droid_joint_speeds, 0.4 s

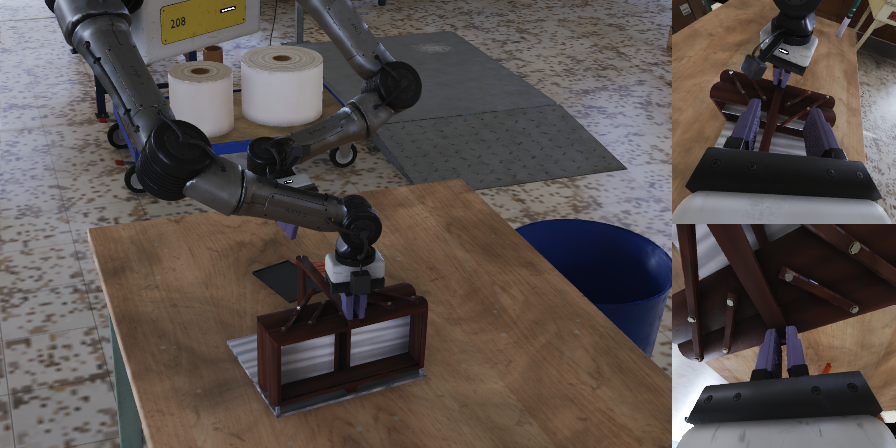R joints 55 14 -91 66 62 -69 91, 529 -59 184, 0 0 -100, 55 83 0, 10. L joints 41 21 -107 111 -36 -83 -82, 372 -15 277, 90 -26 -36, -28 -96 0, 54. Torso joints 599. Base. Camera 1549 -1258 1174, -59 66 -46, 74 67 2

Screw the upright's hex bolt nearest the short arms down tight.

[0.14, -0.01, -0.27, 0.00, 0.19, 0.15, -2.16, 0.89, 0.00, 0.00, 0.00, 0.00, 0.00, 0.00, 0.00, 0.43, 0.000, 0.000, 0.000, 0.000]
